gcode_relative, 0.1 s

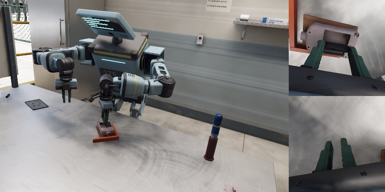R 502 -119 122, 0 0 -100, -66 75 0, 17. L 517 131 76, -7 -6 -100, -75 -66 9, 48. Base. Camera 1428 613 603, -90 -27 -35, -32 94 10

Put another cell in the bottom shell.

T2 G91 G1 X0.1 Y-0.2 Z-2.2 A0.0 B0.0 C0.0 S37.7
